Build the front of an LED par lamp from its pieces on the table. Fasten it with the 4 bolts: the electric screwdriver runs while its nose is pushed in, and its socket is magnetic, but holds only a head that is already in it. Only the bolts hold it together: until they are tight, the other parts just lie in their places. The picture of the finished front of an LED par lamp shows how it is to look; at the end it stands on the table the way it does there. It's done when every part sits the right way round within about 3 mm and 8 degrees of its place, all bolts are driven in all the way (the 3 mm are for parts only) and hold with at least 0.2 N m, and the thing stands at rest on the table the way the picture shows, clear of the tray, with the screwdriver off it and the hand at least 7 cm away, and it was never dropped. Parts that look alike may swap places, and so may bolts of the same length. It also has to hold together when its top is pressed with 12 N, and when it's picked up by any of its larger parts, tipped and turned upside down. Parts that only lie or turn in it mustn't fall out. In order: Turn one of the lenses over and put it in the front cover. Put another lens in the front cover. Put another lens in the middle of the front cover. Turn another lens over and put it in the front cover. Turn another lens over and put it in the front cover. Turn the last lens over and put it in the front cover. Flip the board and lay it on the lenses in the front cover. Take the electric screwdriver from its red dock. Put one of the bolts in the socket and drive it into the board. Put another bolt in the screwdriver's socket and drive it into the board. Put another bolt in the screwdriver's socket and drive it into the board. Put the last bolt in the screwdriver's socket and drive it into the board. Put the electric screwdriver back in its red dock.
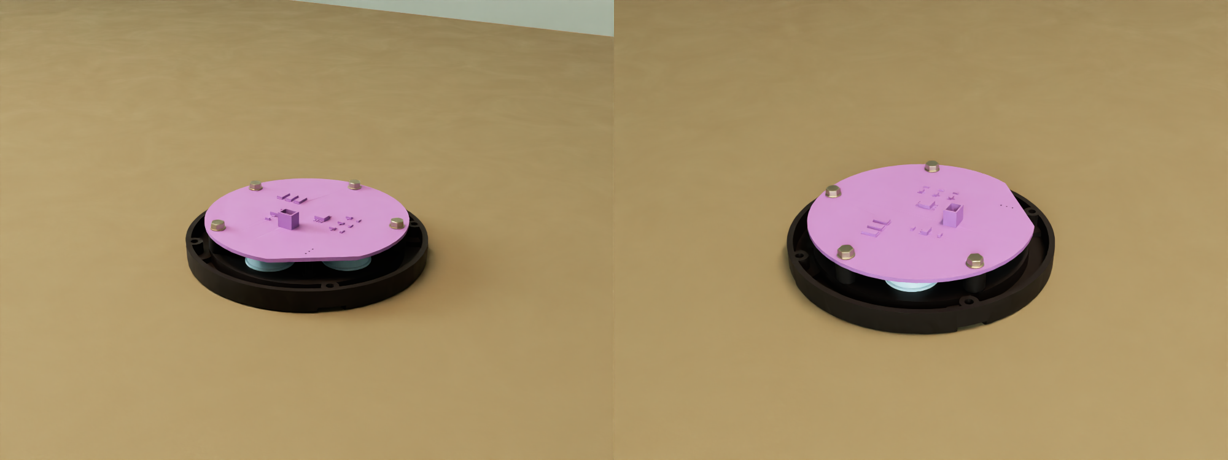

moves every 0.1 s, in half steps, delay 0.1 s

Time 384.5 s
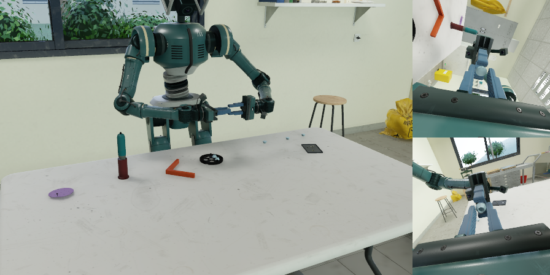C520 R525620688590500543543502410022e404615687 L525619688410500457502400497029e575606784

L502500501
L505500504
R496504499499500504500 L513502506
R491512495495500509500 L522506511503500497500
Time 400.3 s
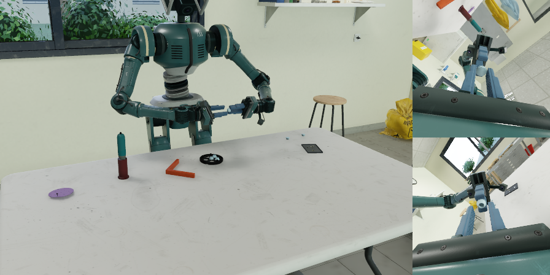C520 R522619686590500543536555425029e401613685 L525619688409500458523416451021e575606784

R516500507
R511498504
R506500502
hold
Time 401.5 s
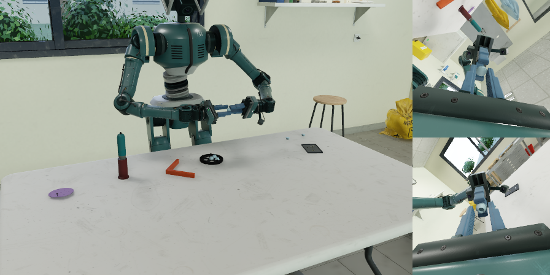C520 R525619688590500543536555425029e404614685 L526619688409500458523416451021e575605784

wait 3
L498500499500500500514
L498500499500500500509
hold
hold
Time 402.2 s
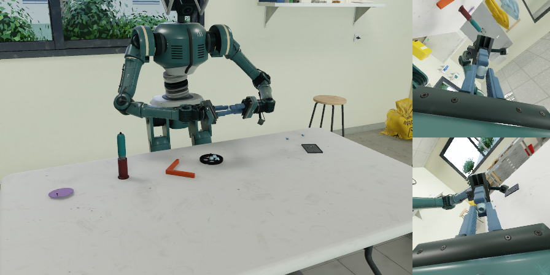C520 R525619688590500543536555425020e404614685 L526619688409500458523416451021e575605784

hold
hold
hold
R500500500
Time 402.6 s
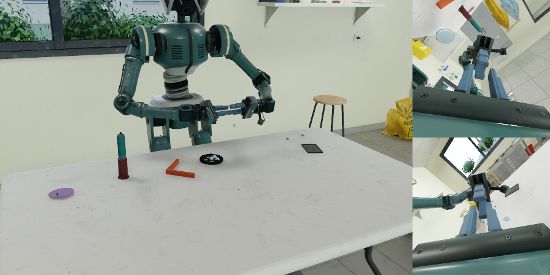C520 R526619688590500543536555425020e404614685 L525619688409500458523416451030e575605784

hold
hold
hold
hold
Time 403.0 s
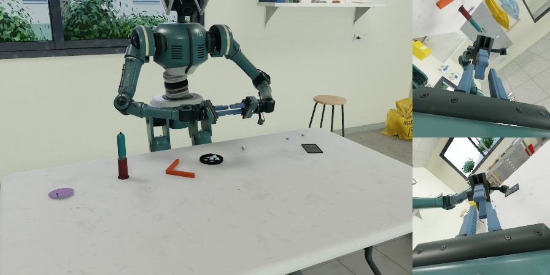C520 R526619688590500543536555425020e404614685 L525619688409500458523416451030e575605784

hold
hold
hold
hold
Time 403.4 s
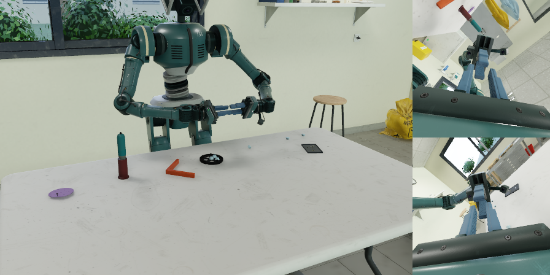C520 R526619688590500543536555425020e404614685 L525619688409500458523416451030e575605784

hold
hold
hold
hold
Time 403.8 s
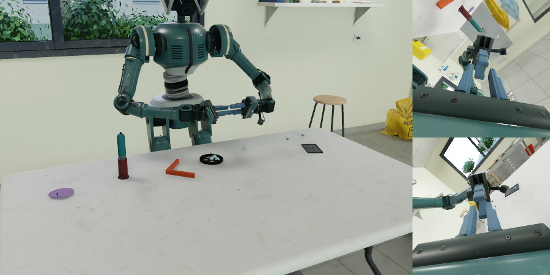C520 R525619688590500543536555425020e404614685 L525619688409500458523416451030e575605784

hold
hold
hold
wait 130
R500500500500500500509
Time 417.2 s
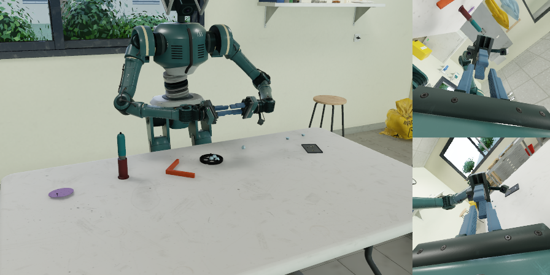C520 R525619688590500543536555425020e404614685 L525619688409500458523416451030e575605784

R498500499 L502500501
R493500496 L505500504
R484500491 L512502508499500497500
R473500487 L520504511497500495500
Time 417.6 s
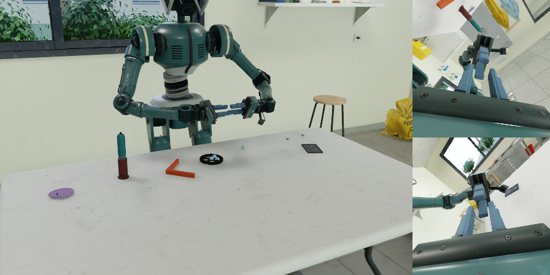C520 R524619687590500543536555425029e404614685 L526619688409500458523416451030e576605784

R462500481 L523510514492502487500
R451500478 L520518515485504474504
R444502473 L516528516479506462500
R440502472 L512534514474508451500
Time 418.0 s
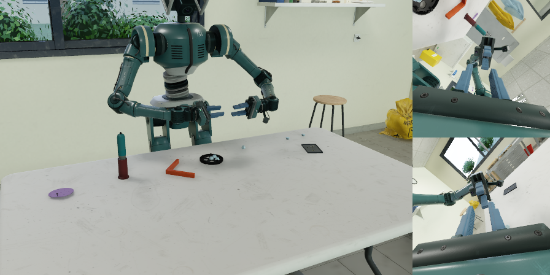C520 R515619683590500543536555424029e397612686 L531622691409509459510410457034e578602786

R445498476 L510538514473510447500
R452498478 L511538516473514447500
R466500482 L511538516473518447500
R477500488 L511538516474520445500
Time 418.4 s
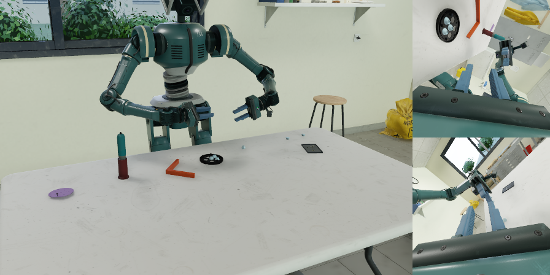C520 R504619678590500543536555424029e388609687 L533630695415536462471407478034e581598788

R489500494 L513536517475522448500
R496500499 L513536519477526448500
L513536517479530449500
R500500500 L513534517482532452500
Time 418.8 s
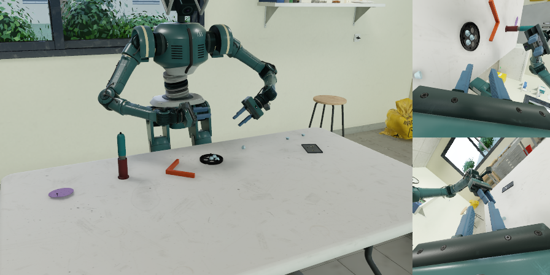C520 R502619677590500543536555425029e386609687 L536638698428561468435424503034e584593789

L513534517484534453500
L515536518486538453500
L515536518488540454500
L515534518492542455500
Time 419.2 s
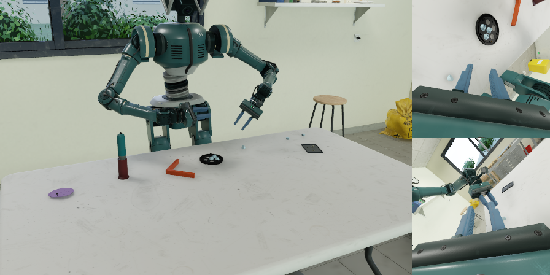C520 R502619677590500543536555425029e386609687 L539646702445580476417453532034e586591787

L513532517493544456500
L515532518495544458500
L515532520498546460500
L515532520502548461500
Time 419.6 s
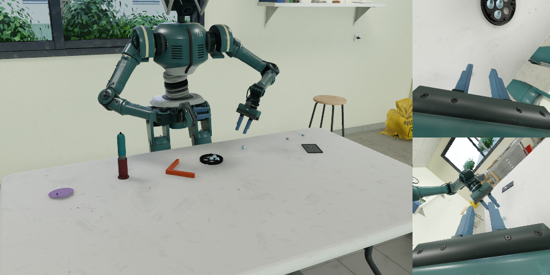C520 R502619677590500543536555425029e386609687 L543653706468594486422482561034e586591783

L515532518506548462500
L516530516507546465500
L515530513507540471500
L511530510505530478500
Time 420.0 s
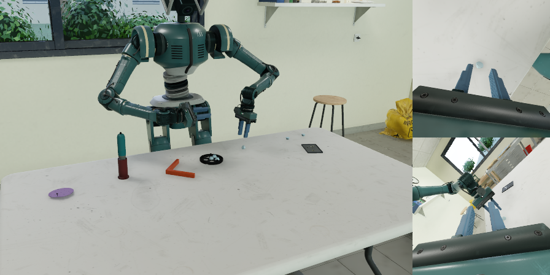C520 R502619677590500543536555425029e386609687 L546660709492600497446498584034e585593777

L508526507502518486500
L503518503502508494500
L499510502
hold
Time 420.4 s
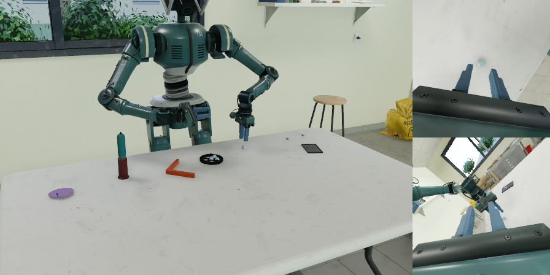C520 R502619677590500543536555425029e386609687 L547665710500600500456500590034e584595774

hold
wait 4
L500500500501500498500
hold
hold
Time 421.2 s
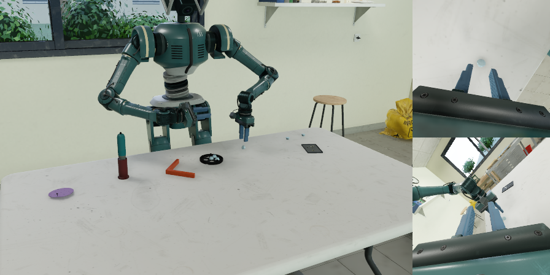C520 R502619677590500543536555425029e386609687 L547665710500600500456500590034e583596774

hold
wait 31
L500502500501500496500
L498506499506500489500
L497508497508502482500
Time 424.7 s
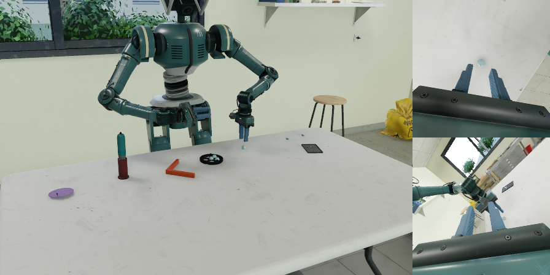C520 R502619677590500543536555425029e386609687 L547665710502600500456500590034e583596773

L497508497512502477500
L496508499512500477500
L496510499512500477500
L496510499511502474500
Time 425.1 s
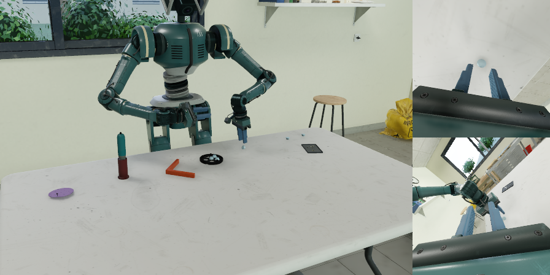C520 R502619677590500543536555425029e386609687 L546667710517598508457500590034e579600766

L496510499511502474500
L496510499512502477500
L497508497512500477500
L500514500512500477500
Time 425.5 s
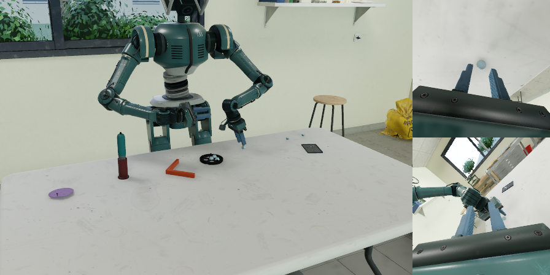C520 R502619677590500543536555425029e386609687 L545669709535592516458500591034e573604757

L503522503509502480500
L507524504506502487500
L511522506
L510516503501500498500
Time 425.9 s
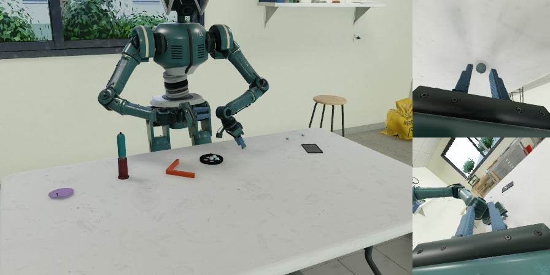C520 R502619677590500543536555425029e386609687 L546673710548585522459500591034e568606752

L505510504500500500483
hold
L502502501
hold
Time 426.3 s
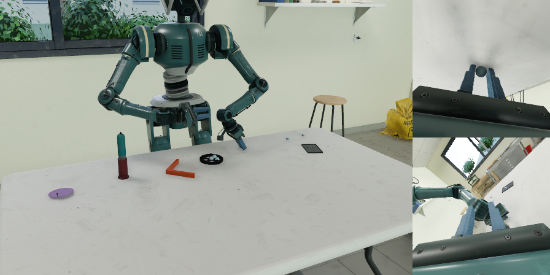C520 R502619677590500543536555425029e386609687 L547675710548585522459500591021e568606752

hold
hold
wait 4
Le515472473
L500500500
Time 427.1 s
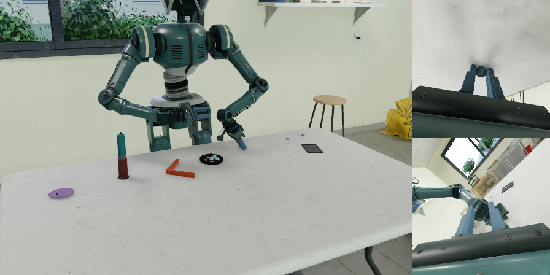C520 R502619677590500543536555425029e386609687 L547675710548585522459500591021e568606752

hold
hold
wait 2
L500498500
L500492500
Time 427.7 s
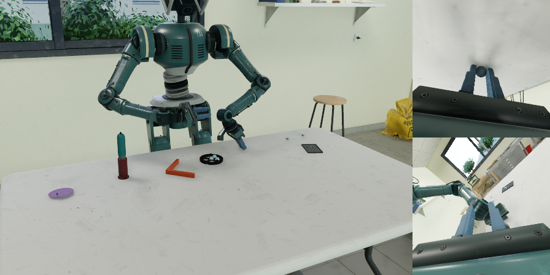C520 R502619677590500543536555425029e386609687 L547675710548585522459500591021e570603749

L500484500e511486493
L497474495499504508500
L494466492500510519500
L487462489502514532500
